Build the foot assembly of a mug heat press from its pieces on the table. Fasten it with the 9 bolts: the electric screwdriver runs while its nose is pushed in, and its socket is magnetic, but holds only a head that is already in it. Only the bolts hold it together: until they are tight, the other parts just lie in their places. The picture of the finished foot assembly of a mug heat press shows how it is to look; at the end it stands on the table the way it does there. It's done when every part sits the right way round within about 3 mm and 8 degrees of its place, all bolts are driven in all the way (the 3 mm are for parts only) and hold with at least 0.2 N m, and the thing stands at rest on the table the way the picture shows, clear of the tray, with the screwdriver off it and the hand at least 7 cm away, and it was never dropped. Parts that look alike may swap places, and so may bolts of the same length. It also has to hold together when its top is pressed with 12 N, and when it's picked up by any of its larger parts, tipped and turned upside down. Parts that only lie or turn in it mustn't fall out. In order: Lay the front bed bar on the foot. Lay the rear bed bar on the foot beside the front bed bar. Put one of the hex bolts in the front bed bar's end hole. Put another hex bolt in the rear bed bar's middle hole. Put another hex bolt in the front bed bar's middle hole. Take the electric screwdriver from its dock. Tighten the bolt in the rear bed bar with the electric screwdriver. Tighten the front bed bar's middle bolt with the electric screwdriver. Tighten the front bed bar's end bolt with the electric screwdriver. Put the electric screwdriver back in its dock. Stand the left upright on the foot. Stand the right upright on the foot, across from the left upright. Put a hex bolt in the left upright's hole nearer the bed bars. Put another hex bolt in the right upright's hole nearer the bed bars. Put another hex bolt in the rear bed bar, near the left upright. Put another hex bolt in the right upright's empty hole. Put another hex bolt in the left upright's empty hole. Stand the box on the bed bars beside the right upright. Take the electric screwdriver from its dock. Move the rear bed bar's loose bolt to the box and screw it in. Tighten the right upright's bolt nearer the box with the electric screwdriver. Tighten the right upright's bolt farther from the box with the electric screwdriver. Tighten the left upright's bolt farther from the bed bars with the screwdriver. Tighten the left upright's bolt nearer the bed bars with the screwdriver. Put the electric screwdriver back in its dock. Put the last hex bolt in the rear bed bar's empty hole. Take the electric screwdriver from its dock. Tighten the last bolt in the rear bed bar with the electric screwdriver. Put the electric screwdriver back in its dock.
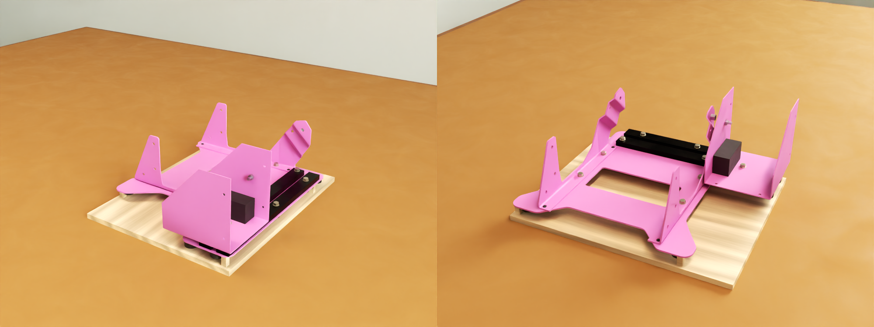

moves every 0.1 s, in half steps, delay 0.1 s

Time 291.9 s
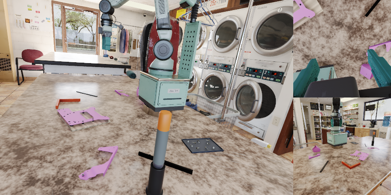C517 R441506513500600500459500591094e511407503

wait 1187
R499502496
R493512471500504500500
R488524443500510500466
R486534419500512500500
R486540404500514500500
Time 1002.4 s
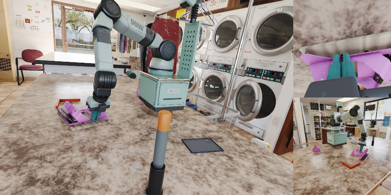C517 R448586433472591532426500433006e455464458

hold
hold
hold
hold
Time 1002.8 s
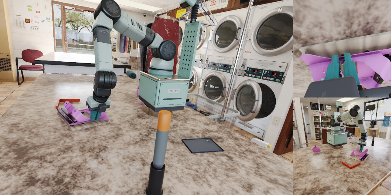C517 R448586433472591532426500433011e455464458

R504490499
R507478496
R508468492
R510462489
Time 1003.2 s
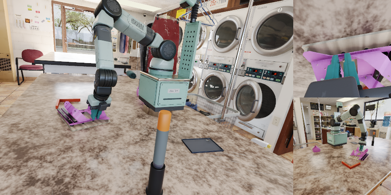C517 R449583433472591532425500433011e455462458

R509472494
R503486497
hold
hold
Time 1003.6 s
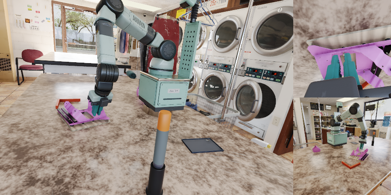C517 R450578432472591532426500433011e457458458

hold
hold
hold
hold
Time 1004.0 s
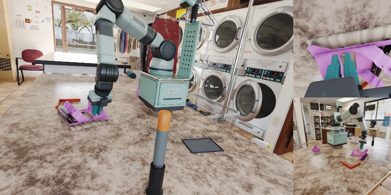C517 R450578431472591532426500433011e457458458

hold
hold
hold
hold
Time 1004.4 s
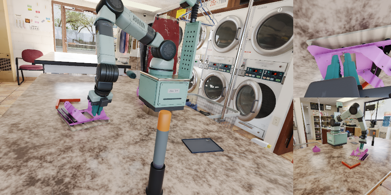C517 R450578431472591532426500433011e457458458

hold
hold
hold
hold
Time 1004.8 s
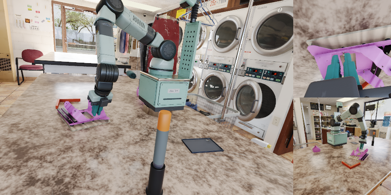C517 R450578431472591532426500433011e457458458

hold
hold
hold
hold
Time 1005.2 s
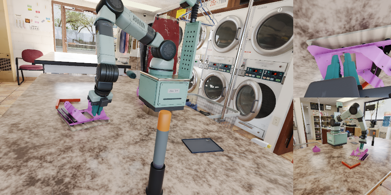C517 R450578431472591532426500433011e457458458

hold
hold
hold
hold
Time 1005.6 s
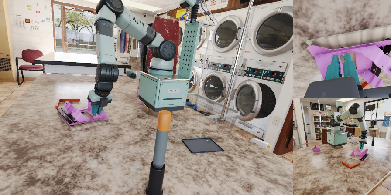C517 R450578431472591532426500433011e457458458

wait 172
R500496500
R503482495
R508466492e505478511
R508452490500500498500
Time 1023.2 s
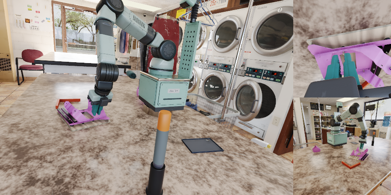C517 R450577431472591532425500433011e457457459

R501450498501502496500
R489458521502506491500
R475472548504508484509
R457482577505512478500
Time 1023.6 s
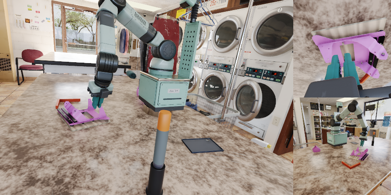C517 R450568431475591532425503434011e459451464

R448490589502514475500e464498596
R449492600501514473500
R458494601499514471500
R467494605497514472500
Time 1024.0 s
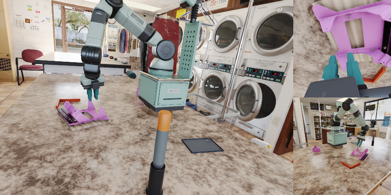C517 R441565449494593536421517442020e452449482

R473496606494514475500e486508607
R478498602492514475500
R483498603490514476500
R488500606490516476500
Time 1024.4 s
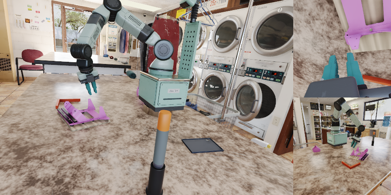C517 R435564470516594531420530449020e449450504

R492502609486516477500e509520609
R498504608484514477500
R501502611482514480500
R507502608481514482500
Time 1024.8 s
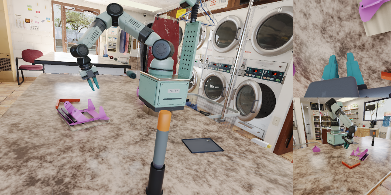C517 R433564493535592519421539454020e451454526

R513502608479516483500
R518504603477516483500e543528598
R524504601478516485500
R529508598476514487500
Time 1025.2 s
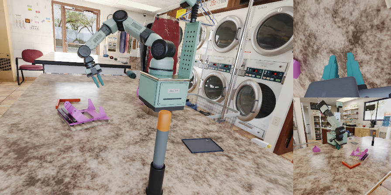C517 R435564515547588501421543456020e459458547

R533510597475516490500
R540510599473516492500
R546510600472516495500e574536582
R548506593472516497500
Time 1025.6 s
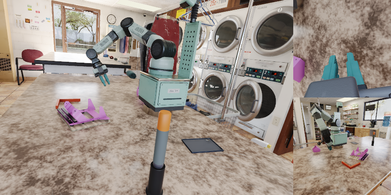C517 R442566535553583479419541457020e471464564

R554504590473518499500
R557506587473518501500
R563510585472518503500
R564510581472518505500e587542550
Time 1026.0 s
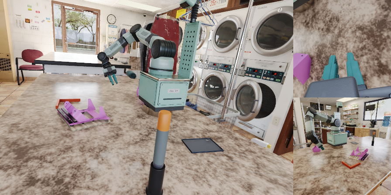C517 R452567554549576457414533460020e487471579

R567510578473518507500
R574510572473518509500
R578512563474518511500
R581512560474520513500
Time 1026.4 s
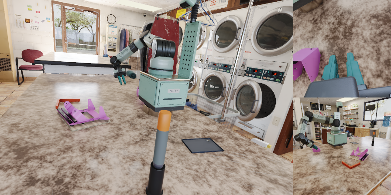C517 R466569571539567437408521466020e505480588

R581512560477520514500
R578516555479518514500
R574520549481518513500
R554524534486512510500e553548505
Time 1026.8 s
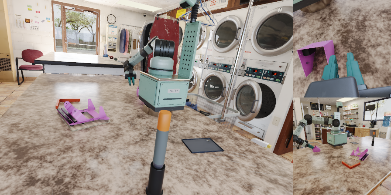C517 R483572583522558421403507477020e523488592

R536524520491508506500
R514516507
R505506503
hold
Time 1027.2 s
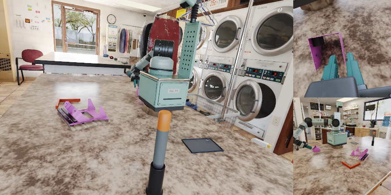C517 R491576588514552416401500484020e530496593

hold
R500500500500500502500
hold
R500500500500500500500
hold
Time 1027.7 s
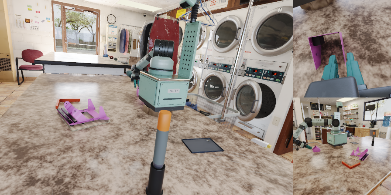C517 R491576588514553416401500484020e530496593

hold
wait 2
R499502496
R500508485
R504514474
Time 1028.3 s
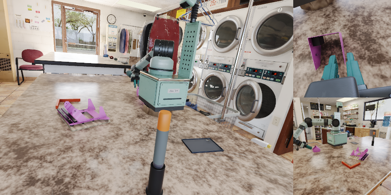C517 R491577587514553416401500484020e530496593

R507518469
R506518467
R505518470
R504516474
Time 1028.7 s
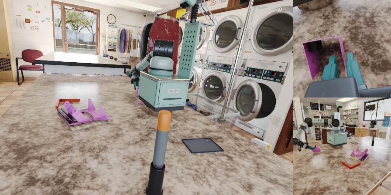C517 R492580581514553416401500484020e532496593

R502512483
R502508491
hold
hold
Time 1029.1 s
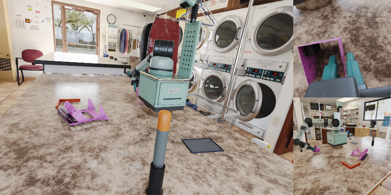C517 R493583578514553416401500484020e533496593

R500500500500500500480
hold
hold
hold
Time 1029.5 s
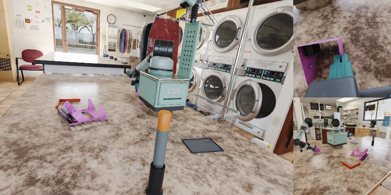C517 R493583578514553416401500484001e534496593

hold
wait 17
R498488499
R496474499501500496500
R485464498507496486500
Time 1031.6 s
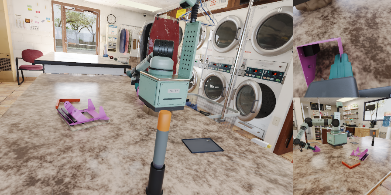C517 R493581578514553416401500484000e534496593

R473464492514494476500
R459470486522492466500
R452480483527490458500
R447484478532490455500
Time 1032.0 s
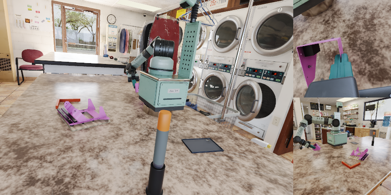C517 R486575576528559424404521481000e525486592

R451486477534490456500
R450486475539492459500
R446488472542490461500e395468460
R447490470545492464500
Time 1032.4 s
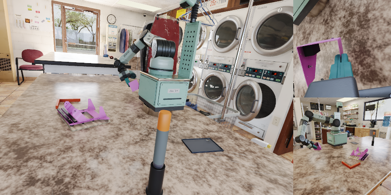C517 R476572571551564443417553485000e503477587

R449492468546492468500
R450492465547492472500
R450492465549492473500
R452492465550492477500
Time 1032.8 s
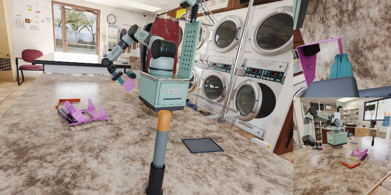C517 R465571564569566468431573502000e482472576

R451494463553490480500
R453496460554490484500
R453498460554492486500
R455498460555492490500e431508416
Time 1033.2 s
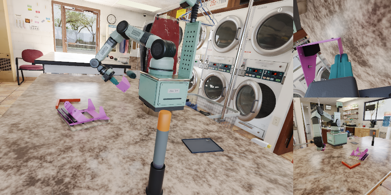C517 R456570556578562498440576527000e463470560

R459500461556490492500
R463500458555488496500
R462500454554488501500
R461500450553488505500
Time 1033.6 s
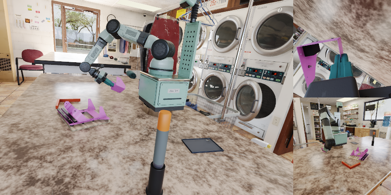C517 R447570547579554528440562551000e450472541

R462504446555486507500
R463506445554486509500
R466506447553486513500
R468506446551484516500e480534404
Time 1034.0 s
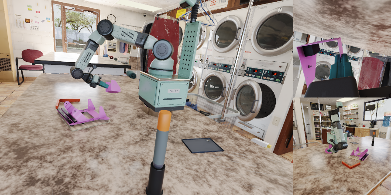C517 R439571537572543554431535564000e441476519

R469506444550482516500
R475514449544484518500
R480520455535486516500
R486526469523490511500
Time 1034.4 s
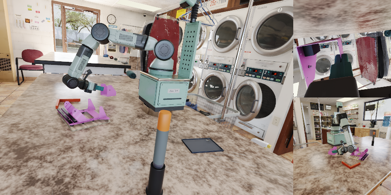C517 R433573526560530574421503562000e438484499

R492530485512496505500
R497522495
R500510498
R500500500
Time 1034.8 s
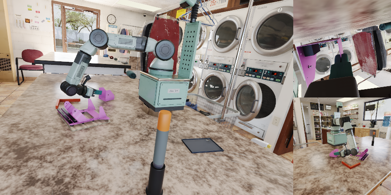C517 R432578522556526578420495559000e437492492

hold
hold
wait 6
R500500500502500500500
hold
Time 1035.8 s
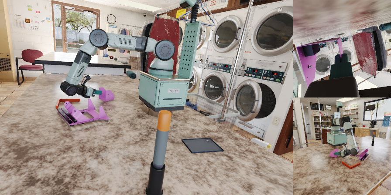C517 R432578523556526578420495559000e437492492

hold
R500502500
R500506500
R500510500
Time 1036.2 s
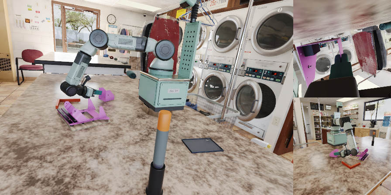C517 R432578522556525579420495559000e437493492

R500510500
hold
R498504500
R498504500
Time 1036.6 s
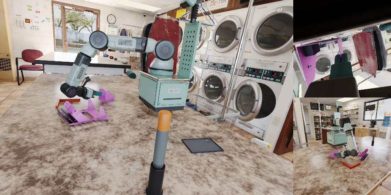C517 R432580522556525579420495559000e437494491

R500504500
R500504500
R500504500
R500504500
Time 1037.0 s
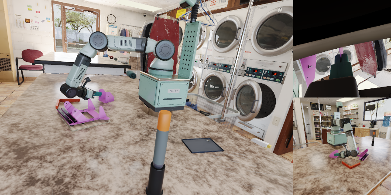C517 R432581523557525579420495559000e437495491

R500500500
hold
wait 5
R500500500500500500514
hold
